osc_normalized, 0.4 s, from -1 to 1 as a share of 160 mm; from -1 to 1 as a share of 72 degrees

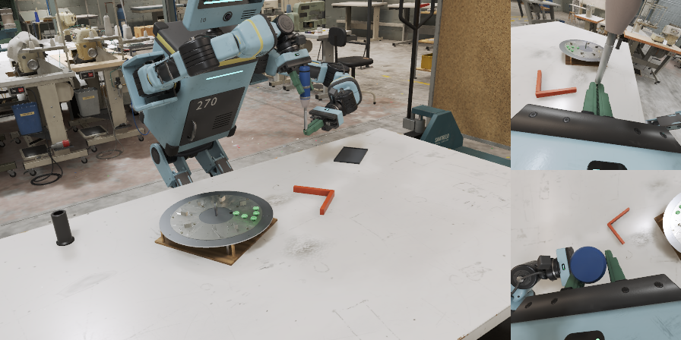R 519 49 306, 50 0 -86, 0 -100 0, 34. L 519 60 160, -1 -96 -27, -100 1 0, 2. Base. Camera 1489 -1026 645, -69 60 -39, 67 74 -6

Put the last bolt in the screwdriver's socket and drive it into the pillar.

[0.015, 0.006, 0.003, 0.000, 0.000, 0.000, 1.00, 0.000, 0.000, 0.000, 0.000, 0.000, 0.000, 1.00, 0.000, 0.000, 0.000]
